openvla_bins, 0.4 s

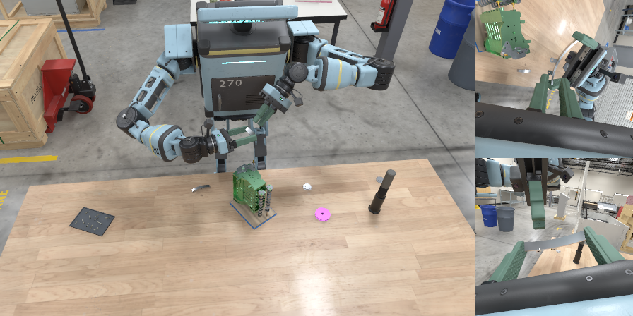R 40 -85 1229, 95 -28 16, 27 38 -88, 88. L 76 -130 1243, -60 78 17, -66 -37 -66, 17. Base. Camera 1191, 0 -69 -72

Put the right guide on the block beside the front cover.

128 128 128 128 128 128 180 113 145 132 127 129 127 40 128 128 128
